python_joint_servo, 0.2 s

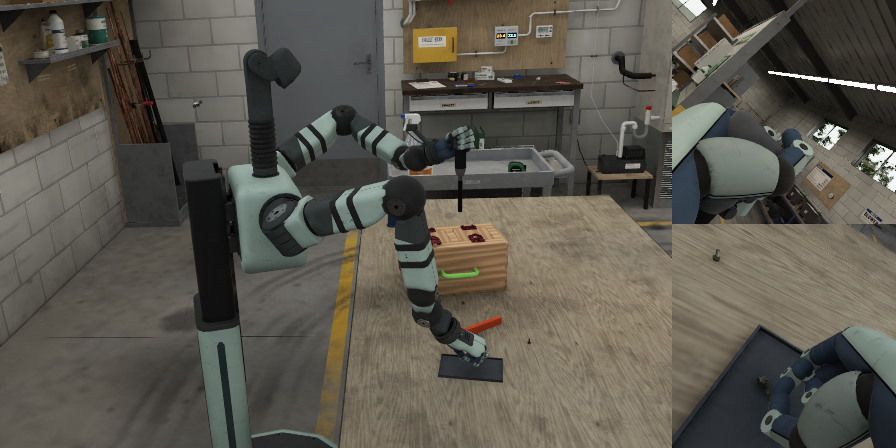R joints 123 37 -13 116 -18 32 -8, 465 -348 19, 16 33 -93, 87 -50 -2, 0, tips 14 36 90, 16 43 91, 5 38 53, -8 36 47. L joints 122 17 49 93 -46 24 22, 545 -115 505, -11 -95 31, -97 4 -23, 0, tips 33 -54 86, 16 -30 64, 5 -28 61, -8 -26 55. Torso joints 690. Base. Camera -135 -1635 892, 20 92 -34, 97 -23 -5
right.servo_j([2.155, 0.644, -0.224, 2.023, -0.319, 0.562, -0.144])
right.gripper.move(0.000)
right.move_thumb(0.014, 0.036, 0.090)
right.move_index(0.016, 0.043, 0.091)
right.move_middle(0.005, 0.038, 0.053)
right.move_ring(-0.008, 0.036, 0.047)
left.servo_j([2.121, 0.292, 0.853, 1.629, -0.809, 0.416, 0.382])
left.gripper.move(0.000)
left.move_thumb(0.033, -0.054, 0.086)
left.move_index(0.016, -0.030, 0.064)
left.move_middle(0.005, -0.028, 0.061)
left.move_ring(-0.008, -0.026, 0.055)
torso.move(0.690)
base.move(0.000, 0.000, 0.000)

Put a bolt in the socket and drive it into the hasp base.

right.servo_j([2.151, 0.664, -0.262, 1.991, -0.419, 0.484, -0.281])
right.move_thumb(0.015, 0.042, 0.086)
right.move_index(0.017, 0.037, 0.087)
left.servo_j([2.127, 0.294, 0.851, 1.631, -0.802, 0.415, 0.385])
left.move_thumb(0.029, -0.064, 0.080)
left.move_index(0.017, -0.037, 0.042)
left.move_middle(0.005, -0.038, 0.044)
left.move_ring(-0.007, -0.037, 0.041)
